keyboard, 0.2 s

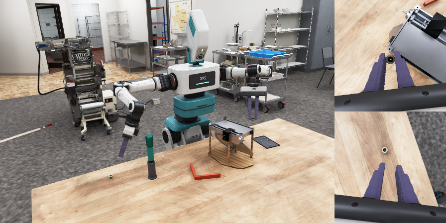R -263 632 1166, -38 92 0, 0 0 100, 24. L 435 530 1305, -7 93 -36, -98 0 18, 19. Base. Camera 768, -2 34 94, 100 5 0

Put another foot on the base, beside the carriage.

R> a28 f29 s10 z4 L> x19
